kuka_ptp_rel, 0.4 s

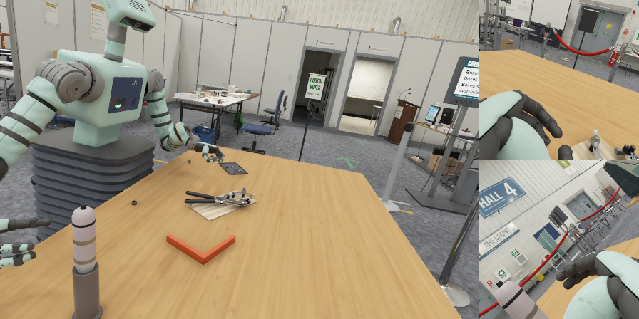R joints -8 35 50 82 137 -48 17, 385 -644 165, 85 52 4, 52 -85 6, 70, tips 13 -2 104, 18 81 105, 3 81 105. L joints 23 15 -43 122 -3 -90 145, 487 24 107, 61 -61 -50, -70 -71 0, 5, tips 15 -27 90, 15 -52 91, 5 -37 62. Torso joints 204. Base. Camera 739 -944 449, -16 94 -30, 97 21 14

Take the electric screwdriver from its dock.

R: PTP_REL {A1 1.87, A2 0.21, A3 0.56, A4 -2.37, A5 0.65, A6 -0.76, A7 -0.79}
R: GRIP(70.4)
L: GRIP(4.8)
